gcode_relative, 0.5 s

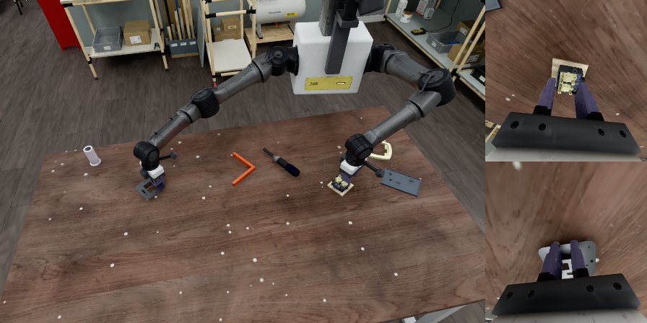R 469 -766 784, -1 -1 -100, 71 70 -1, 18. L 519 27 847, -5 6 -100, 65 -75 -8, 35. Base. Camera 1288 -386 1824, -66 -1 -75, 1 100 -2

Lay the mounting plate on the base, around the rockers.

T1 G91 G1 X0.4 Y0.7 Z8.9 A0.0 B0.0 C0.0 S0.0
T2 G91 G1 X-3.2 Y8.1 Z2.8 A-0.2 B0.0 C-1.0 S35.1
